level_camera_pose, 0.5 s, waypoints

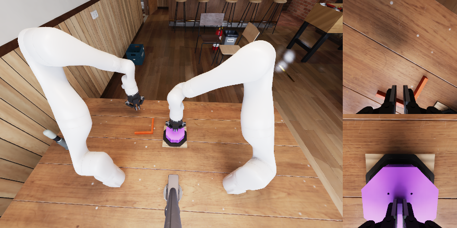R 26 714 435, -1 100 1, 100 1 -4, 7. L -238 658 579, 0 100 0, 89 0 46, 11. Camera 819, 0 79 62, 100 0 0
R507678359499600501600501496007 L441664395500600500589500546011

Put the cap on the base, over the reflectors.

R507677359500600500600500496000 L441665395
